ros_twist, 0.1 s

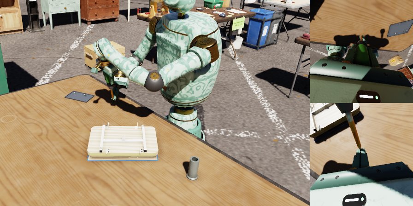R 431 -63 80, 47 57 -67, 77 -64 0, 2. L 475 -11 216, -24 -28 -93, 33 -92 20, 33. Base. Camera 963 1350 849, -43 -77 -47, -89 46 6

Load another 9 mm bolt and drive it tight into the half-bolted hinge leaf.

right_twist: {linear: {x: 0.000, y: 0.000, z: 0.000}, angular: {x: 0.00, y: 0.00, z: 0.00}}
right_gripper: {position: 0.000}
left_twist: {linear: {x: 0.004, y: -0.003, z: -0.012}, angular: {x: 0.00, y: 0.00, z: 0.00}}
left_gripper: {position: 0.023}
cmd_vel: {linear: {x: 0.000, y: 0.000}, angular: {z: 0.00}}
